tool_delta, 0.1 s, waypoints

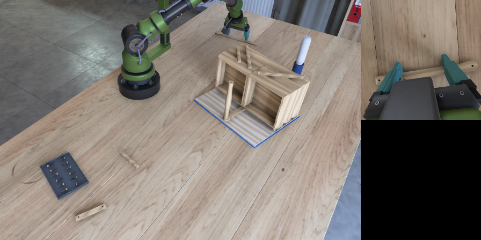R 292 753 1413, 24 88 41, 86 0 -51, 89. Camera 1533, 0 69 72, 100 -1 0

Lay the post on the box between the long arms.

R470501483499494500500
